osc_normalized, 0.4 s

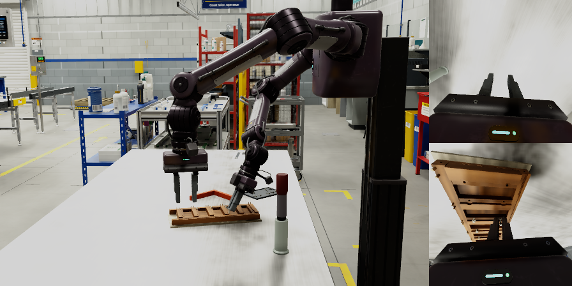R 421 61 806, 41 26 -87, -45 89 5, 6. L 520 483 976, 0 0 -100, 97 26 0, 31. Base. Camera 348 1609 1336, 8 -98 -19, -100 -8 -1

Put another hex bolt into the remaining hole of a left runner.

[0.001, -0.006, -0.044, 0.000, 0.000, 0.000, 0.62, 0.000, 0.000, 0.000, 0.000, 0.000, 0.000, 0.43, 0.000, 0.000, 0.000]
